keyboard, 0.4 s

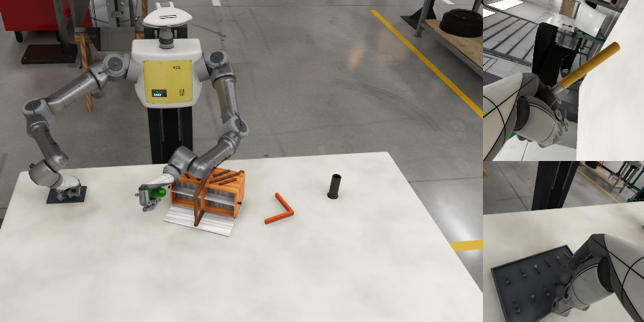R -653 1317 1454, -20 98 9, 71 9 70, 0, tips 18 40 122, 19 61 124, 7 47 79, -11 43 70. L -270 1151 1200, -4 73 -68, 86 37 34, 0, tips 22 -64 115, 21 -41 73, 6 -40 73, -10 -36 67. Base. Camera 1333, 3 60 80, 100 -5 0

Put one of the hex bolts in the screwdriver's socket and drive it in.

R> f7 w2 q2 L> middle 1 0 0 ring -1 0 0
